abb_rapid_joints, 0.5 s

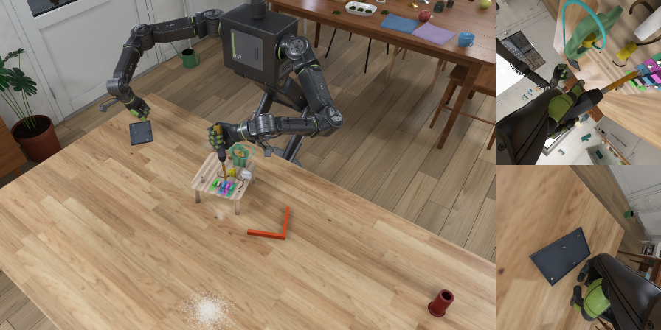R joints 86 42 -99 71 -75 96 -46, 488 -251 829, -15 63 -76, -44 -73 -52, 1, tips 18 35 107, 18 59 108, 6 44 74, -10 40 66, -22 39 59. L joints 52 50 -34 91 106 -60 -139, 596 202 1007, 88 -41 -25, 48 81 35, 0, tips 65 -96 79, 21 -31 74, 5 -28 61, -11 -28 56, -27 -35 65. Torso joints 360. Base. Camera 1253 895 1890, -55 -43 -71, -60 80 -2
T_ROB_R: MoveAbsJ [86.2,41.9,-99.1,71.0,-74.6,96.2,-46.0], vmax, fine, tool0;
T_ROB_R: g_MoveTo 0.9;
T_ROB_R: Set_thumb [17.8,35.4,106.5];
T_ROB_R: Set_index [18.4,59.2,108.1];
T_ROB_R: Set_middle [6.3,43.5,73.9];
T_ROB_R: Set_ring [-9.8,40.4,66.3];
T_ROB_R: Set_little [-21.6,39.4,59.1];
T_ROB_L: MoveAbsJ [51.9,49.9,-34.2,91.1,106.1,-60.3,-139.5], vmax, fine, tool0;
T_ROB_L: g_MoveTo 0.0;
T_ROB_L: Set_thumb [65.1,-95.7,78.9];
T_ROB_L: Set_index [21.1,-31.1,73.7];
T_ROB_L: Set_middle [5.3,-28.3,61.4];
T_ROB_L: Set_ring [-10.7,-27.7,55.8];
T_ROB_L: Set_little [-27.3,-34.9,65.0];
Set_torso [360.4];
Set_base [0.0,0.0,0.0];

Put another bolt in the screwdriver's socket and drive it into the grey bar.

T_ROB_R: MoveAbsJ [88.9,41.9,-104.7,78.8,-90.9,92.5,-48.3], vmax, fine, tool0;
T_ROB_R: g_MoveTo 0.6;
T_ROB_R: Set_thumb [17.8,35.5,106.5];
T_ROB_R: Set_middle [6.3,43.6,74.1];
T_ROB_R: Set_ring [-9.8,40.4,66.5];
T_ROB_R: Set_little [-21.2,39.5,59.0];
T_ROB_L: MoveAbsJ [52.2,49.9,-34.4,91.1,106.0,-60.5,-139.1], vmax, fine, tool0;
T_ROB_L: Set_thumb [63.5,-96.0,79.5];
T_ROB_L: Set_index [21.3,-31.4,69.8];
T_ROB_L: Set_middle [5.2,-29.6,59.6];
T_ROB_L: Set_ring [-10.9,-28.8,52.9];
T_ROB_L: Set_little [-27.3,-35.5,63.0];
Set_base [-0.1,0.0,0.0];
